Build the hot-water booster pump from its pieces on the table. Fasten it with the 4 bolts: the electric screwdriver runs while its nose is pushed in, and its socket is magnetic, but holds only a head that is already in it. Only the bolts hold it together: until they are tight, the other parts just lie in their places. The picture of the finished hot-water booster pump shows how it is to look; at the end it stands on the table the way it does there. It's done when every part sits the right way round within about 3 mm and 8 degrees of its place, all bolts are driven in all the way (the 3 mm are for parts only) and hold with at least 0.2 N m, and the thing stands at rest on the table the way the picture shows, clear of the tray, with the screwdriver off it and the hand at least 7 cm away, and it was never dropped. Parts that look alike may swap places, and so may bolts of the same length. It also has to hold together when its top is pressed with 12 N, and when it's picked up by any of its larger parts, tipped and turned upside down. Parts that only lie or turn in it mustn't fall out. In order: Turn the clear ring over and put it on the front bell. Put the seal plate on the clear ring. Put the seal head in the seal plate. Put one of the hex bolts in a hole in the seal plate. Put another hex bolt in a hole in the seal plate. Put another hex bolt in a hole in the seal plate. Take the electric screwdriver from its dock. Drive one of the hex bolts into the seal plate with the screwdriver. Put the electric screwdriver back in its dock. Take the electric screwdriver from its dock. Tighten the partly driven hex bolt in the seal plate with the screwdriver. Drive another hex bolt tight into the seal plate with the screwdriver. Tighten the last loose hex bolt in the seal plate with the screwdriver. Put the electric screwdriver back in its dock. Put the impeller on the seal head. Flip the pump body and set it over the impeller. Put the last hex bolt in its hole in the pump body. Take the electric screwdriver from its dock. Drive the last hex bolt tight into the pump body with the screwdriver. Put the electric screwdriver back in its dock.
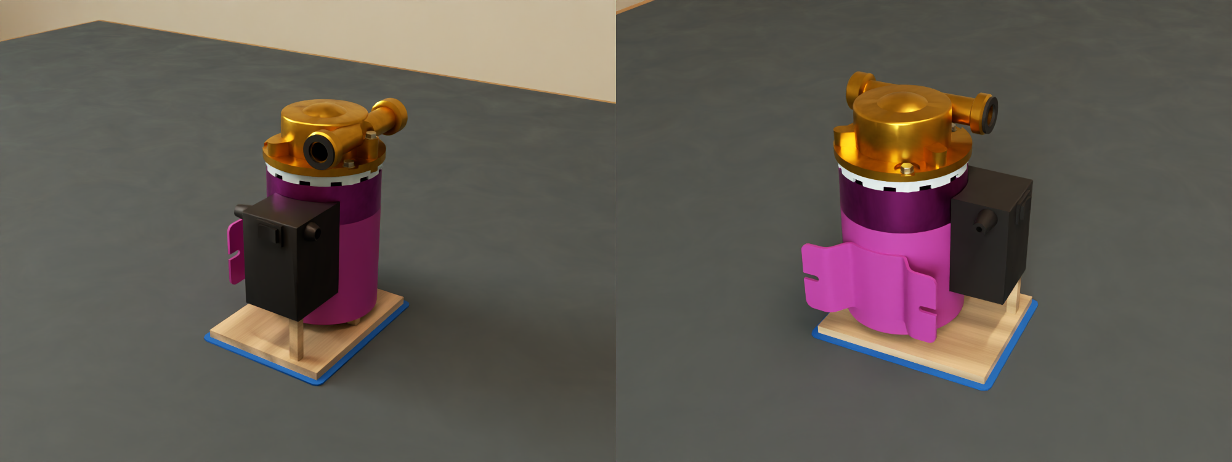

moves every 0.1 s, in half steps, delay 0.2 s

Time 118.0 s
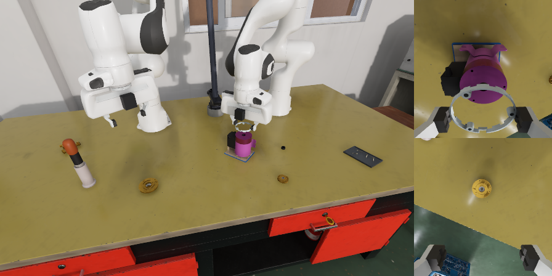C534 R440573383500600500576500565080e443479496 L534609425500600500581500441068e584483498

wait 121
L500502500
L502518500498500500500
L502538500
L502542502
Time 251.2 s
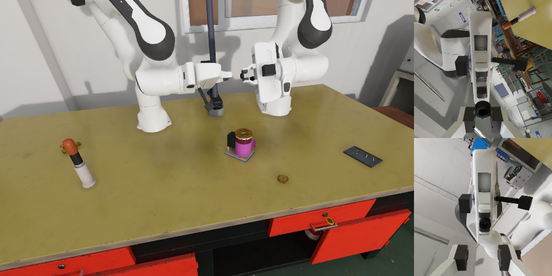C534 R521554419599501516486550585032e400482474 L529555421402501482510586451016e593477521

R522502507
hold
hold
hold
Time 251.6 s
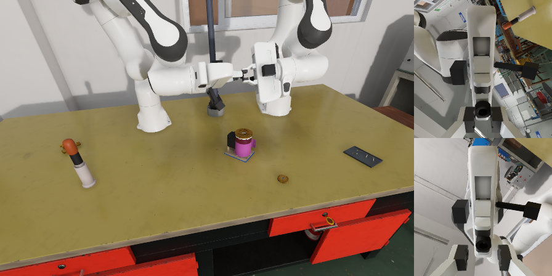C534 R526555421599501516486550585032e404481472 L529555421402501482510586451016e593477521

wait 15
R504500502
R508500501
R508502501
hold
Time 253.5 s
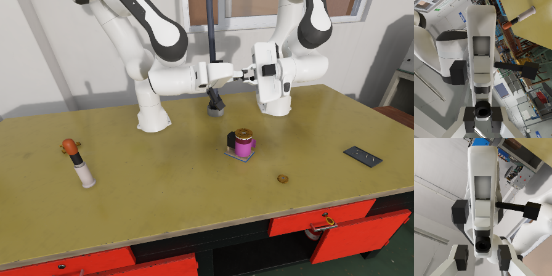C534 R527555421599501516486550585032e405481472 L529555421402501482510586451016e593477521

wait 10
R500500500500500500469
hold
hold
hold
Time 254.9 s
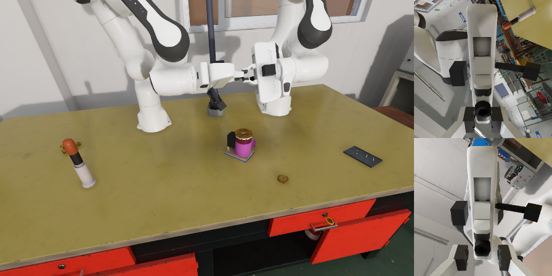C534 R528555421599501516486550585032e406481472 L529555421402501482510586451016e593477521

hold
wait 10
L500500500500500500515
hold
hold
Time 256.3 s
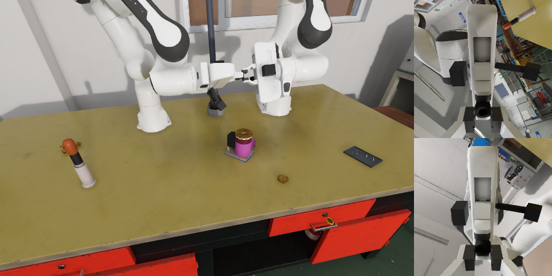C534 R528555421599501516486550585016e406481471 L529555421402501482510586451016e593477521

hold
hold
hold
hold
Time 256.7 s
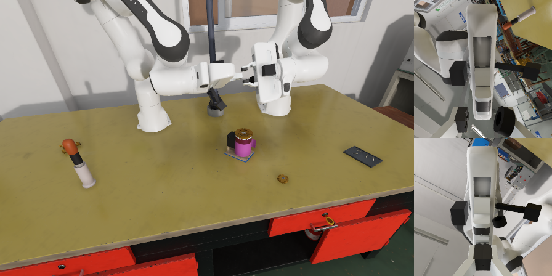C534 R528555421599501516486550585000e406481471 L529555421402501482510586451031e593477521

hold
hold
hold
hold
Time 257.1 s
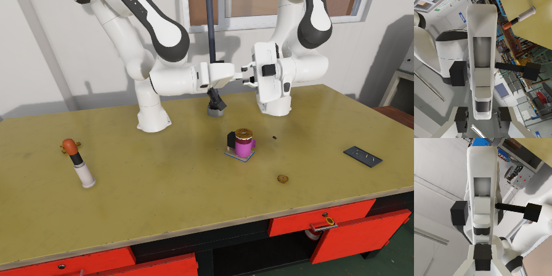C534 R528555421599501516486550585000e406481472 L529555421402501482510586451031e593477521

hold
hold
hold
hold
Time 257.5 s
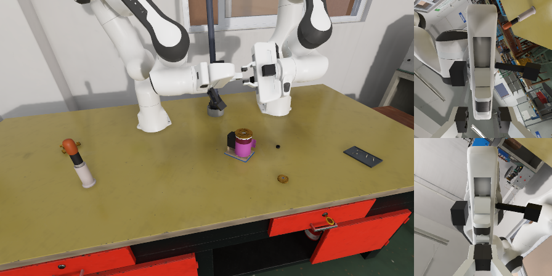C534 R528555421599501516486550585000e406481472 L529555421402501482510586451031e593477521

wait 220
R498500500
R484498499
R466498494
R441502486499496508500
R422510475497490518500e447510524 L502500500
R415522458496486526500 L516500503
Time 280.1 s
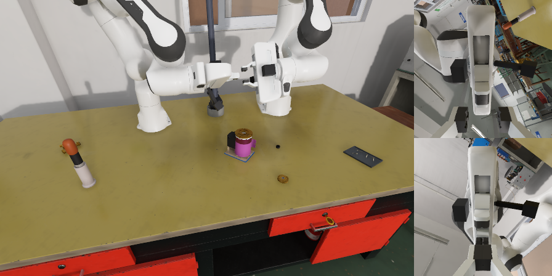C534 R522555420599501516485550585000e398483472 L529555421402501482510586451031e593477521

R418536443492482535500e513492515 L534502506
R420542437491478541500 L555502510
R422544437489476545500e562482500 L571504513500502498500
R426538441487474547500 L579516519501508488500
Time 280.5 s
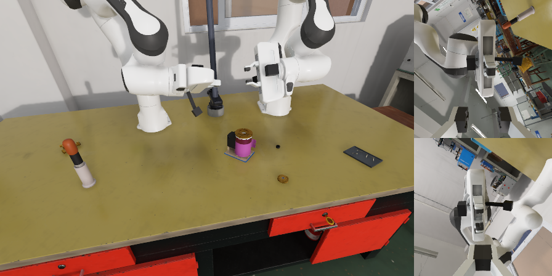C534 R504560410594523527465548580000e398482476 L534555422402501482510587451031e594477523

R432530446483472547500 L580534527502518474500
R435520454481472545500e556492496 L566554530499524462500
R437514464477474544500 L550570525499528454500
R436510470475474544500 L535576518497528450500
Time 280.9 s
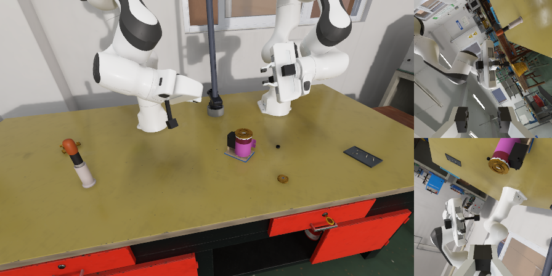C534 R488568398574555539436539566000e411479475 L550560427402514489517585450031e595477524

R432506472471474542500e499498510 L529572512493528450500
R430504475469474540500 L524568506489528451500
R426502475466474538500 L522564501487526451500
R420504475464474536500e464502524 L522562497487526449500
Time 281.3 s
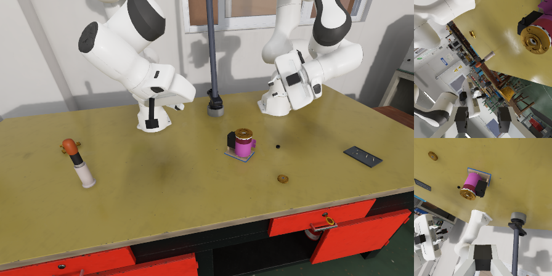C534 R474570392545582536415527545000e410479477 L558576431412547507535574442031e595477520

R412506478462476535500 L524560496487526449500
R406506476464478532500e462504537 L526560494487528451500
R404506474466480528500 L526562494487530453500
R422506479473482522500e476504532 L526568494485532455500
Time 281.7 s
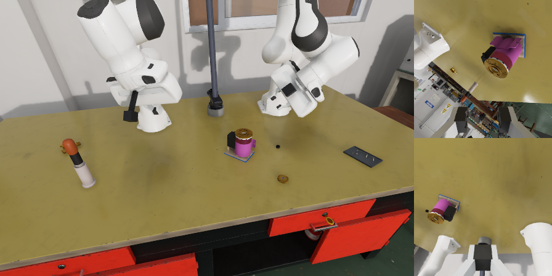C534 R456571387517597518403512523000e402480483 L564589430437576516545552428031e594477516

R445504488479486515500 L524570498483532455500
R472502496487492511500 L528576506481534457500
L529580514479536461500
R500502500 L527590520478534465500
